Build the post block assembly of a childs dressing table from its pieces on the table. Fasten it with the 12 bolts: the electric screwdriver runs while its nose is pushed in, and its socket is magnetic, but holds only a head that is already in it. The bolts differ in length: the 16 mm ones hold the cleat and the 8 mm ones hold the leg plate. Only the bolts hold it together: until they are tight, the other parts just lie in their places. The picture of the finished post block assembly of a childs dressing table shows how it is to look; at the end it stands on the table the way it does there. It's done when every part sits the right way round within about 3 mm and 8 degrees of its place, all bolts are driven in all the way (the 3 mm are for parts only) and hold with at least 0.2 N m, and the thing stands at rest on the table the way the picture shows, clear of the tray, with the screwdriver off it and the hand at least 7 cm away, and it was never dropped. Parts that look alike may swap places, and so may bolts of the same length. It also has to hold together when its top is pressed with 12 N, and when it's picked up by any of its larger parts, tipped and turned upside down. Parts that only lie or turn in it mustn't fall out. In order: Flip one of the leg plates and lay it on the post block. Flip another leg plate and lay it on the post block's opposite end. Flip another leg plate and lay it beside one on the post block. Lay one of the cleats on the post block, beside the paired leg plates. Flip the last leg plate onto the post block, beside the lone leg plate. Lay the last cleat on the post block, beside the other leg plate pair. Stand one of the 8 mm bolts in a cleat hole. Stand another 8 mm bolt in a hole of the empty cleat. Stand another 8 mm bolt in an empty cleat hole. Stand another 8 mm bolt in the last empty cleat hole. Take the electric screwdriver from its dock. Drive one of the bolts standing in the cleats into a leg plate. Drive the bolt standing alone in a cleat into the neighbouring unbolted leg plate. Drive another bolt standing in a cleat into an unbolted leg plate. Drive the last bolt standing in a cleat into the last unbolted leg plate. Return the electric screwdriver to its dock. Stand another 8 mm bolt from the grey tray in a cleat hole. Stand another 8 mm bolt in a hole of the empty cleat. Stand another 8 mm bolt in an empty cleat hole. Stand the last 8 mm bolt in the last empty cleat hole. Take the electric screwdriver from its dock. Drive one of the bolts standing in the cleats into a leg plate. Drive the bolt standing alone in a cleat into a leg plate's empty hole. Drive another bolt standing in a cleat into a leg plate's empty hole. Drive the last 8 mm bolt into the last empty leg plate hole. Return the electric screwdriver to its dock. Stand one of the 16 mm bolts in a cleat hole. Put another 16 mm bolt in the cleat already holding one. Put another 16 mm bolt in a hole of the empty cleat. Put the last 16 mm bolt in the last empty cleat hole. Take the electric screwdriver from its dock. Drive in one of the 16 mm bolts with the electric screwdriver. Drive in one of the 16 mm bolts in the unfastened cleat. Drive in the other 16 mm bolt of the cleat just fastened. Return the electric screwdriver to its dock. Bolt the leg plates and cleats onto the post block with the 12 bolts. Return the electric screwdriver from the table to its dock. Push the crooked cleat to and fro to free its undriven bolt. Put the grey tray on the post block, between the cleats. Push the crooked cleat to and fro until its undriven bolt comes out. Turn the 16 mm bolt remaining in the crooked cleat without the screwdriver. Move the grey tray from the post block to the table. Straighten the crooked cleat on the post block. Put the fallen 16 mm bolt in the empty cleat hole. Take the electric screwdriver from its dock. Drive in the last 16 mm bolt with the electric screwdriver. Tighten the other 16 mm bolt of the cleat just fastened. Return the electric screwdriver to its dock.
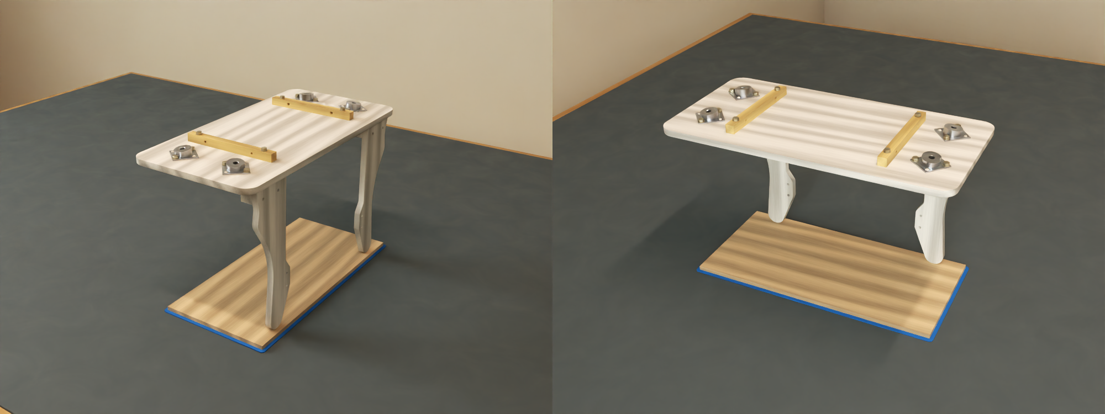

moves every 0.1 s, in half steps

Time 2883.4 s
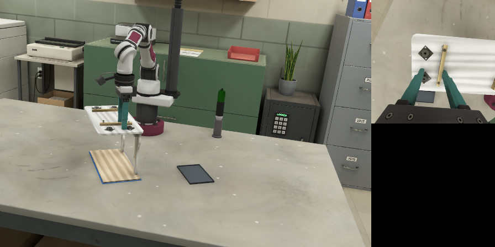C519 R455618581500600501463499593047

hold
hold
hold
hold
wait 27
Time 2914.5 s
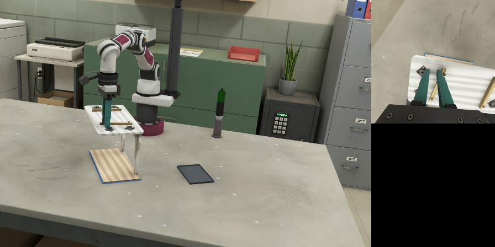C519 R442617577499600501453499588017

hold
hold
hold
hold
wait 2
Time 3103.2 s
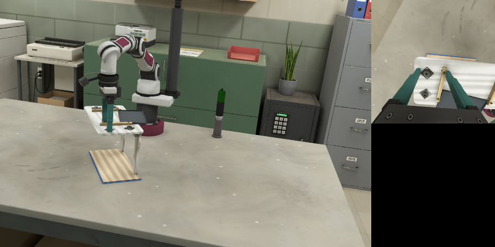C519 R443618575500600501461499592065

hold
hold
hold
hold
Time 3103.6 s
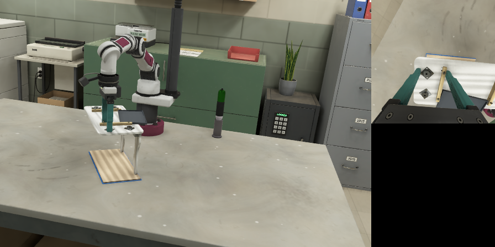C519 R443618575500600501461499592065

hold
hold
hold
hold
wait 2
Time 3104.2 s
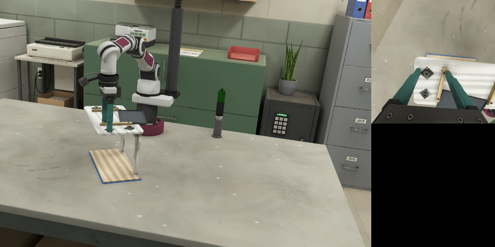C519 R443618575500600501461499592065

hold
hold
hold
hold
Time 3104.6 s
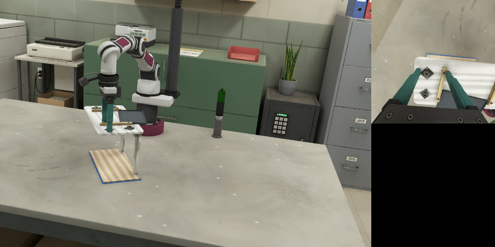C519 R443618575500600501461499592065

hold
hold
hold
hold
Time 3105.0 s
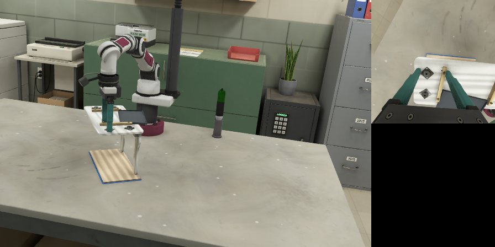C519 R443618575500600501461499592065

hold
hold
hold
hold
hold
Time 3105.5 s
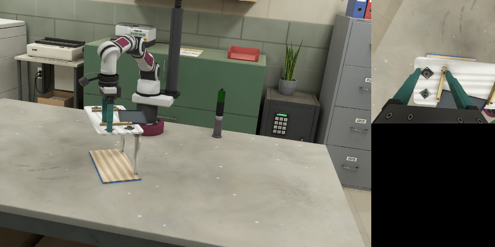C519 R443618575500600501461499592065

hold
hold
hold
hold
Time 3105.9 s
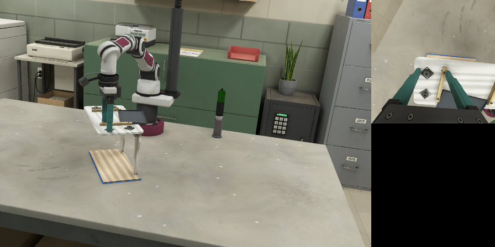C519 R443618575500600501461499592065

hold
hold
hold
hold
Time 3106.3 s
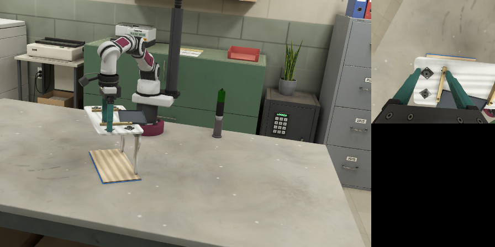C519 R443618575500600501461499592065

hold
hold
hold
hold
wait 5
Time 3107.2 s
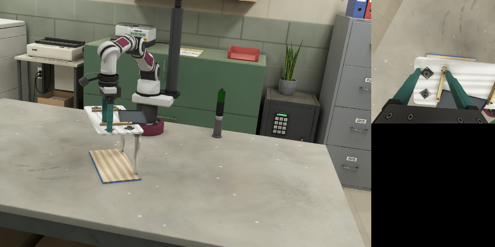C519 R443618575500600501461499592065

hold
hold
hold
hold
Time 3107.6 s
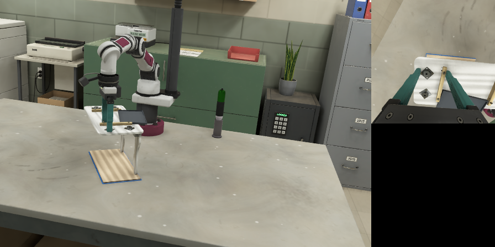C519 R443618575500600501461499592065

hold
hold
hold
hold
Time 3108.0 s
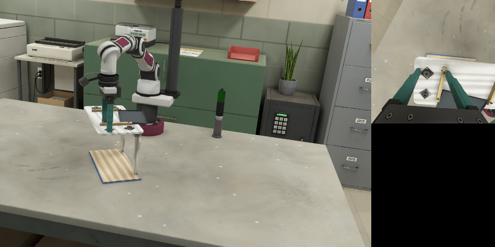C519 R443618575500600501461499592065

hold
hold
hold
hold
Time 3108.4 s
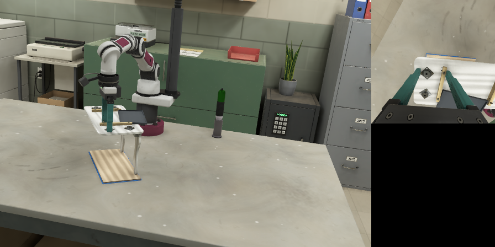C519 R443618575500600501461499592065

hold
hold
hold
hold
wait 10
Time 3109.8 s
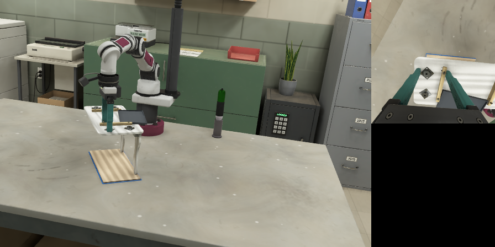C519 R443618575500600501461499592065

hold
hold
hold
hold
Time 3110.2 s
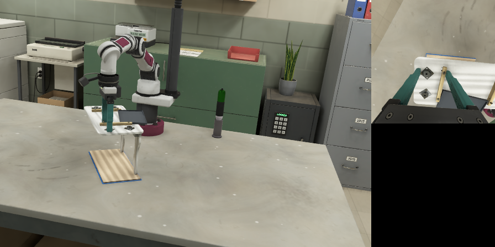C519 R443618575500600501461499592065

hold
hold
hold
hold
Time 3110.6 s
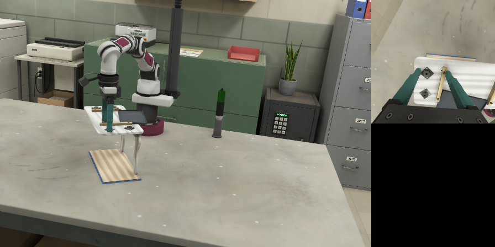C519 R443618575500600501461499592065

hold
hold
hold
hold
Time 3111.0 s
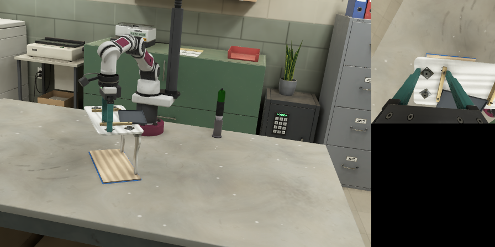C519 R443618575500600501461499592065

hold
hold
hold
hold
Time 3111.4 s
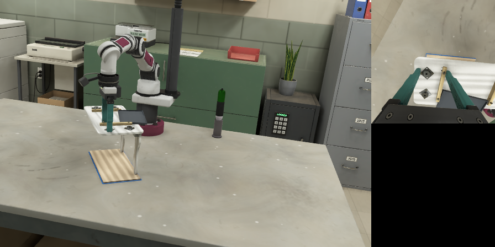C519 R443618575500600501461499592065

hold
hold
hold
hold
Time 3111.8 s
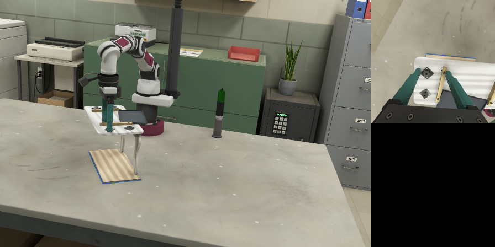C519 R443618575500600501461499592065

hold
hold
hold
hold
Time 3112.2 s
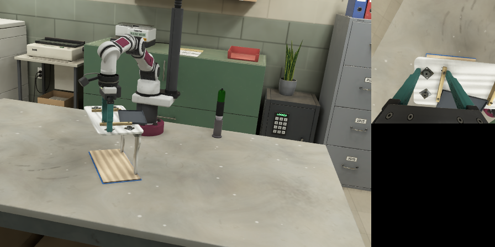C519 R443618575500600501461499592065

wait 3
R500502500498496501514
R500502500498496501509
hold
R500502500500498500500
